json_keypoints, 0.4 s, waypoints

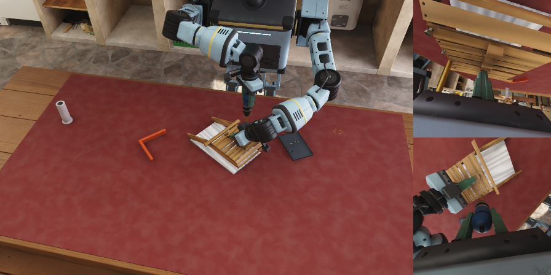R 467 39 253, 1 0 -100, -77 -64 0, 36. L 529 0 109, -41 -60 -69, 83 -56 0, 0. Base. Camera 1561 153 1241, -65 -17 -74, -22 97 -3
{"right": {"points": [465.8, 39.9, 373.4, 488.3, 57.4, 253.5, 444.9, 21.4, 253.3]}, "left": {"points": [578.0, 71.5, 191.3, 537.4, -6.0, 108.5, 520.8, 5.2, 108.6]}, "base": [0.0, 0.0, 0.000]}

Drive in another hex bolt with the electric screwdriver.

{"right": {"points": [467.4, 39.3, 367.5, 485.3, 54.0, 247.5, 449.5, 24.4, 247.5]}, "left": {"points": [577.2, 70.3, 183.2, 536.5, -6.0, 99.4, 519.9, 5.3, 99.6]}}
